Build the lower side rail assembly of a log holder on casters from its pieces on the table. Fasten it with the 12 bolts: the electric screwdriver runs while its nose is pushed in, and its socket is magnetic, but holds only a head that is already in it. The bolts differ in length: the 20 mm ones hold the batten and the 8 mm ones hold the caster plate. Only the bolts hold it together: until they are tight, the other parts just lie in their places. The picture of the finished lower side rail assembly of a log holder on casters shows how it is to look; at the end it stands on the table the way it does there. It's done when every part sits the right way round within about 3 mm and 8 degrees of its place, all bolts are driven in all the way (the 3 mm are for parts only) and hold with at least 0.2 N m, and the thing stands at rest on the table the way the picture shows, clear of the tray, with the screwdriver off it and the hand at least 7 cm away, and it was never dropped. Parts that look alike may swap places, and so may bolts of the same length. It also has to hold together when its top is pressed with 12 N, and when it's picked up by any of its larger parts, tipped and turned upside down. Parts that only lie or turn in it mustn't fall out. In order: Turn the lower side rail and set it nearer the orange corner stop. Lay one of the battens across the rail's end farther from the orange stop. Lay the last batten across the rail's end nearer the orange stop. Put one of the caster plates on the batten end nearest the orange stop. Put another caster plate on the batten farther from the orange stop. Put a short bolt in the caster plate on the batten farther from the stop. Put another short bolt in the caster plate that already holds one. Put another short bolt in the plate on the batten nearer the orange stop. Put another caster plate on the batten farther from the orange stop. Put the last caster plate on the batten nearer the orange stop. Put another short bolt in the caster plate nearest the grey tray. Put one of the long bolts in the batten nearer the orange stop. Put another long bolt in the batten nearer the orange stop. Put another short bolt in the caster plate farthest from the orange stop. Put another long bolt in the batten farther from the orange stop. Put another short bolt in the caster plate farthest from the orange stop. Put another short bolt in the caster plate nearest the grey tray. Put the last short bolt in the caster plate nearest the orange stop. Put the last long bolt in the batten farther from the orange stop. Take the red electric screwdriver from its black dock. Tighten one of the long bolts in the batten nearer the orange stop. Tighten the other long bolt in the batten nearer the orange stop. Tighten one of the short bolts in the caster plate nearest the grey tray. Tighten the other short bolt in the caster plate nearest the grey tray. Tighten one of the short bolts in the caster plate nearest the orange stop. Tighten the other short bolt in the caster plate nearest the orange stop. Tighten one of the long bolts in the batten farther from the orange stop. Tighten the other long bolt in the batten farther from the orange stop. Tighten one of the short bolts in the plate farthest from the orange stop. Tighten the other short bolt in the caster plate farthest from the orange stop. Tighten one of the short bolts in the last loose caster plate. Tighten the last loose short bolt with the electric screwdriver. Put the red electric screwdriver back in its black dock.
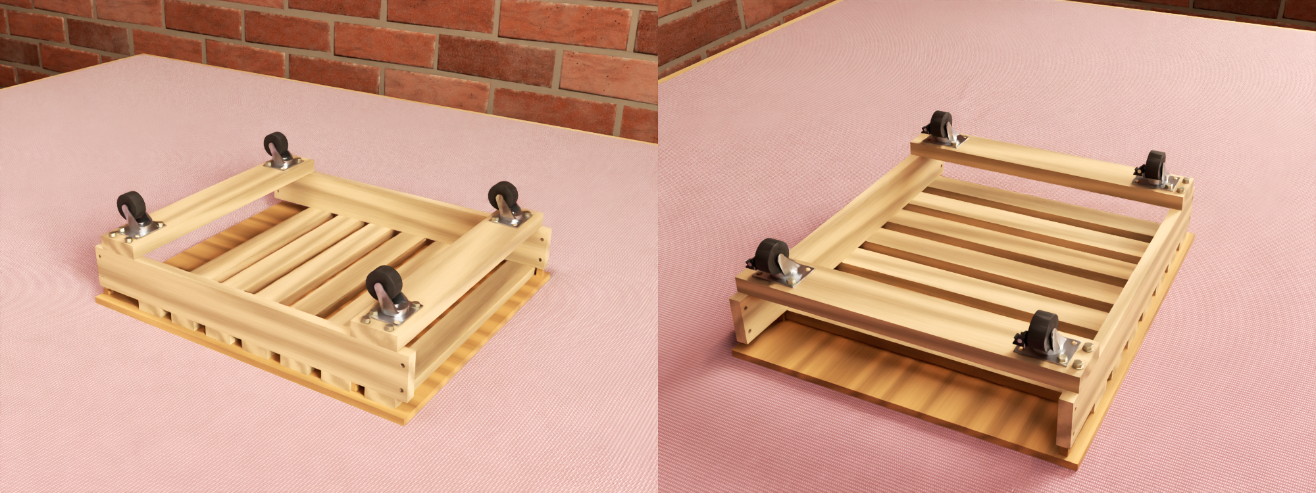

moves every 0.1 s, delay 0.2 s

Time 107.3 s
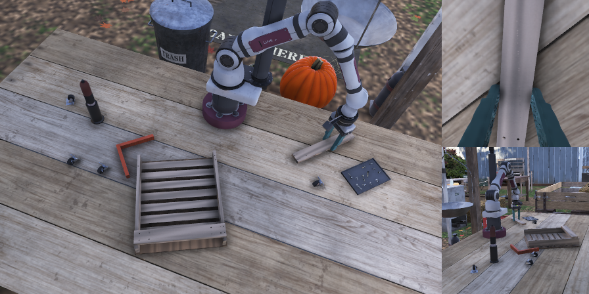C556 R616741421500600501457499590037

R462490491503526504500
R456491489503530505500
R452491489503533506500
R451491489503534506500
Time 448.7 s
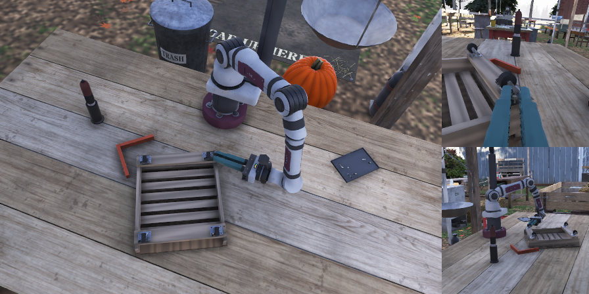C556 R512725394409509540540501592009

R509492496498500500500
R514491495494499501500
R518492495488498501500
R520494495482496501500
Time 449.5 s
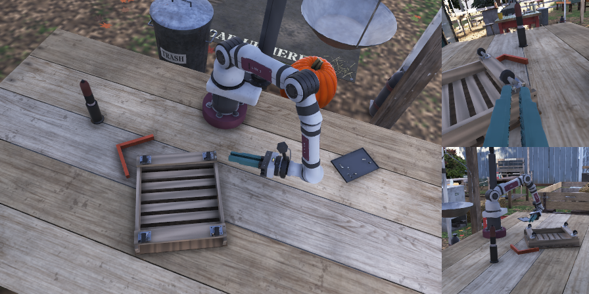C556 R525721391406520529534531589009

R527506496467499496500
R528506496467501495500
R529506496468502493500
R529505497468503491500
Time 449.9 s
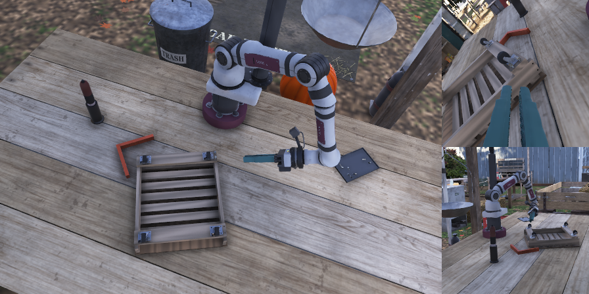C556 R537723390407535512534569564009

R530504498468504490504
R531505498469505488500
R532506497470507486500
R532505498471509485497
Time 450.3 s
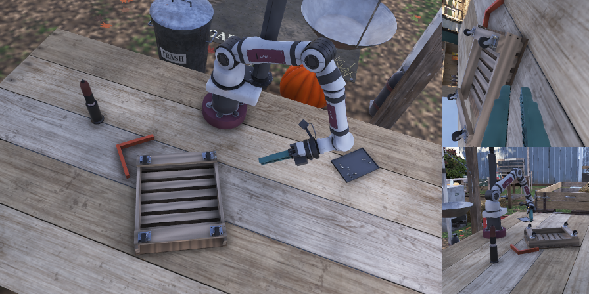C556 R550725389414550495547585524013

R533505499473511483500
R534505499474512482500
R535504499476513481500
R536505499478515480500
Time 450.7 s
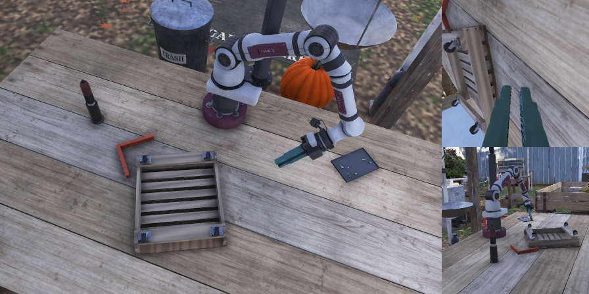C556 R564727389426565482567572482010

R536506499479517479500
R537505499481518478500
R538504499483519477500
R538504499485520477500
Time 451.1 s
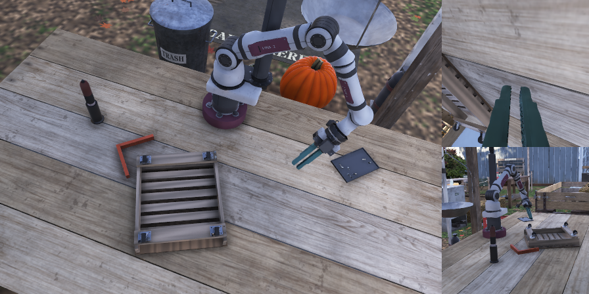C556 R580730389443578474575538446010

R539505499487521477500
R540505500490522477500
R540505500492523477500
R540505500494525477500
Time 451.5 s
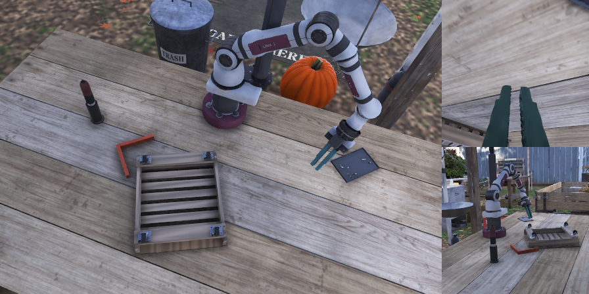C556 R597731390463588472560500420010

R540505500496525477500
R540505500498526478500
R539504500501526479500
R538504500502525479500
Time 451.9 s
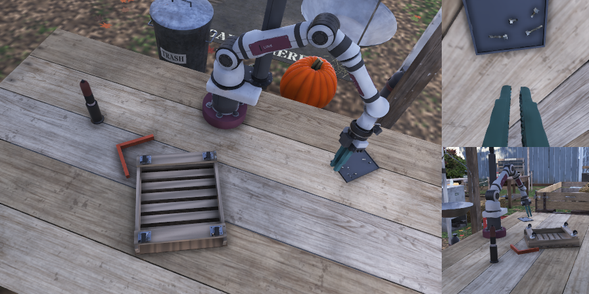C556 R615733391483595475523479405010

R535504501503524481500
R529502501504520485500
R522501500504515488500
R514501499502510492500
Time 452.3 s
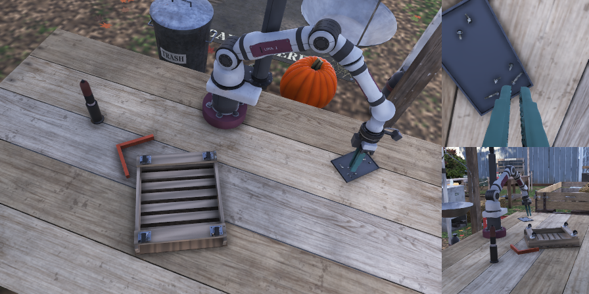C556 R631735392502598482481483403010

R508501499501505495500
R503501499501502498500
hold
R500500500
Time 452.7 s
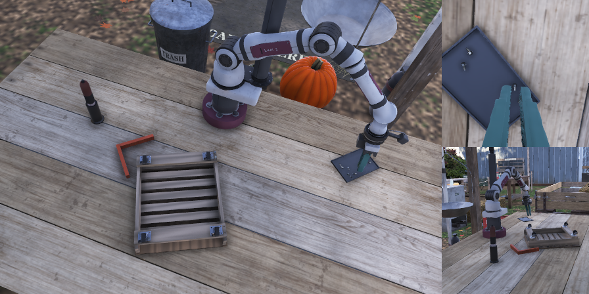C556 R636735392510598485467489406010

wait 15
R500501500500499500500
R500504500500498500500
R501509499500496499500
R501514498500495499500
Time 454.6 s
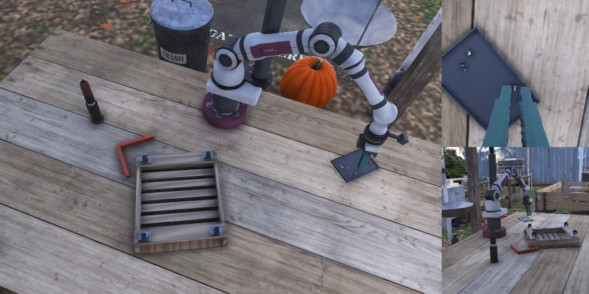C556 R636735392510598485467489406010

R501516498500495500500
R502514498500496500500
R501510499500497500500
R500506499
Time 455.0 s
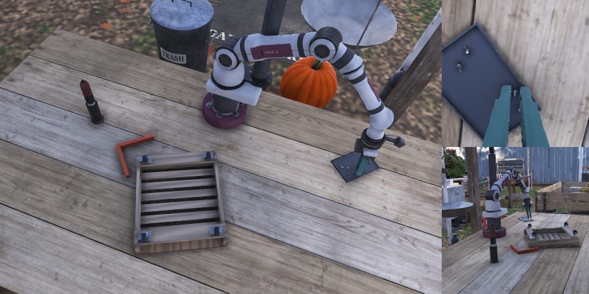C556 R637741391511598486474489404010

R500503499
hold
hold
hold
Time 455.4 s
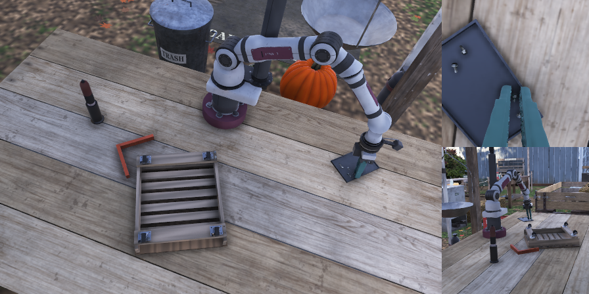C556 R637744391512598486476489404010

hold
R500500500500500500490
hold
hold
R500501500
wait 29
R500499500
R500496500
R500493500
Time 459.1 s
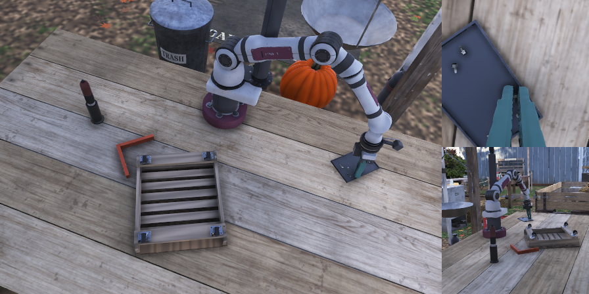C556 R637744391512598486476489404006

R500492500
R499491500501498501500
R496491499501496502500
R489493497503492504500
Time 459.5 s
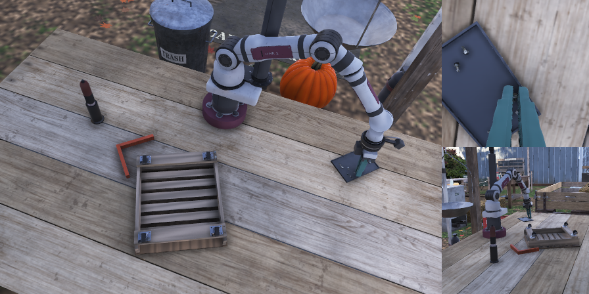C556 R637741391512598486476489404006

R482495495505487506500
R474496491507481508500
R467495488509476510500
R463494487510473511500
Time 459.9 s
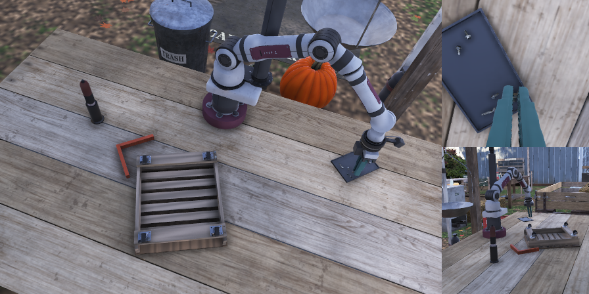C556 R633738389508599491489492401006

R461495486511471511500
R459496485513470511500
R457496485513470510500
R457496486513470509500
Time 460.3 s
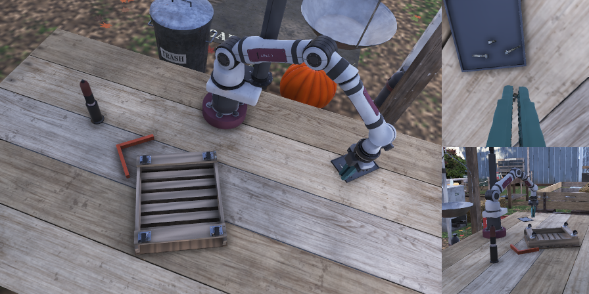C556 R618735383494600505529507404006

R457496486514470509500
R457496485514470509500
R458495485514470508500
R459495486515471508500
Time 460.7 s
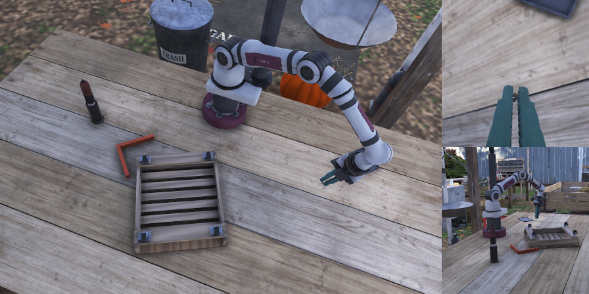C556 R599734377475595518565530430006

R458495485516471509500
R458495484517471509500
R459495484517471509500
R459494483518472509500
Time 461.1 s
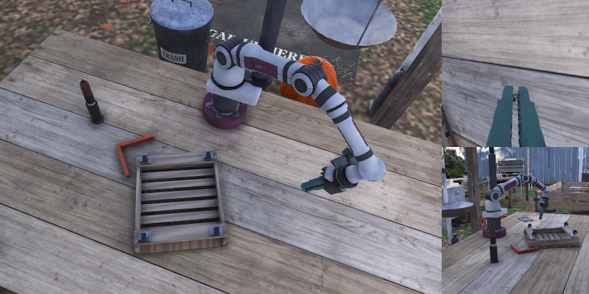C556 R582731369456587523583549472006

R460493482518472509500
R461493481519473510500
R462493480520474511500
R462492479521475511500
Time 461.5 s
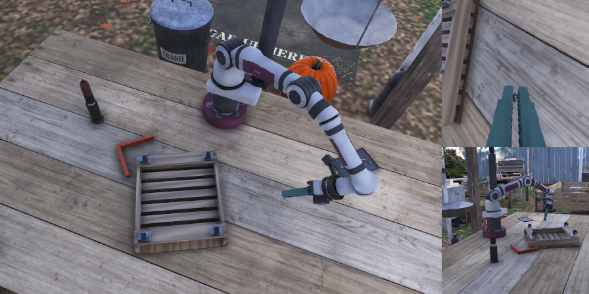C556 R564729362437574521577560522006

R463492478521476511500
R464493478522477512500
R465494478523477513500
R466493477524478514500
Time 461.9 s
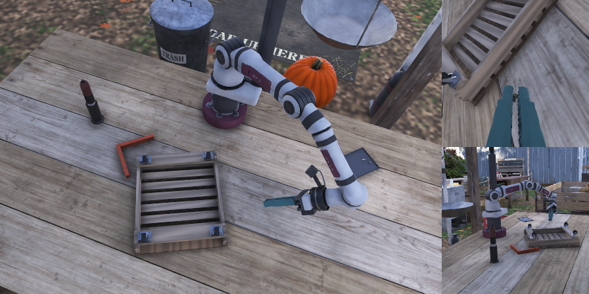C556 R548725352419557515552556565006

R468492476524480515500
R470492476524482515500
R471493476524483515500
R473496478521485513500
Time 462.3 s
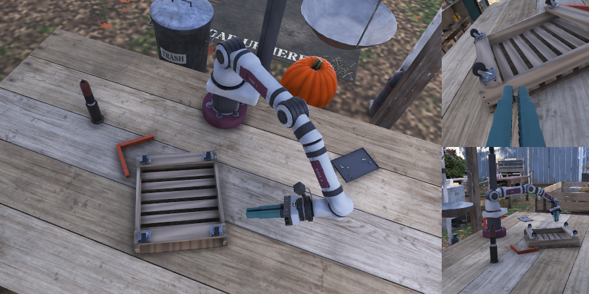C556 R533722342407536504517534592006

R476500482517488511500
R481504487512492508500
R485506491508495505500
R490506495504497503500
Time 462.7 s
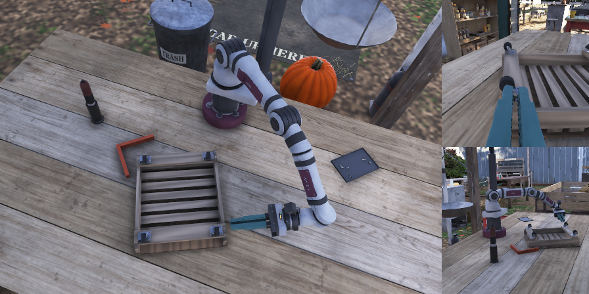C556 R522721333402517493493505600006

R494505498
R497503499
hold
hold
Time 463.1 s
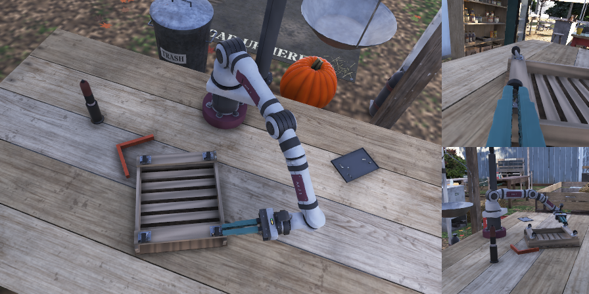C556 R517723331401512489489497599006

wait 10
R500501500
R501502500
R500503500
R499503500
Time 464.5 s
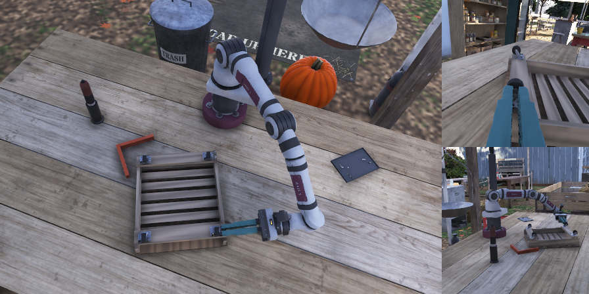C556 R517724330401512489489497599006

R499503500
R499502500
R499502501
R499502501
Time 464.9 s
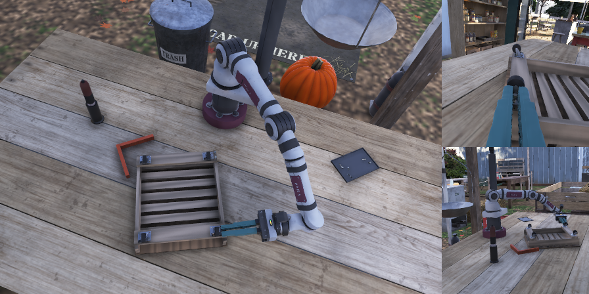C556 R517725330401512489489497599006

R500502500
hold
hold
hold
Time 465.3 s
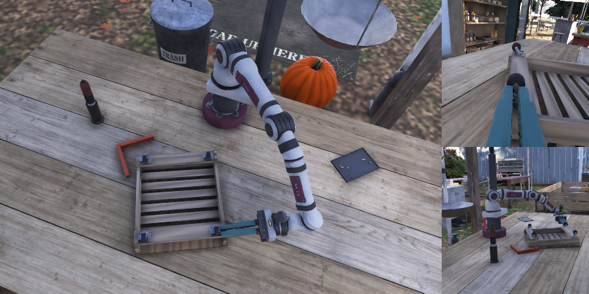C556 R516726331401512489489497599006

hold
hold
hold
R500500500500500500504
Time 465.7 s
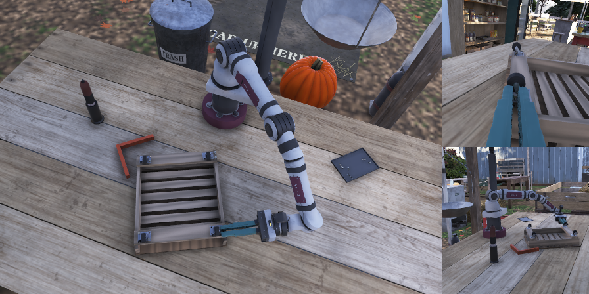C556 R516726331401512489489497599006

R500502500
R500503500
hold
R500502500
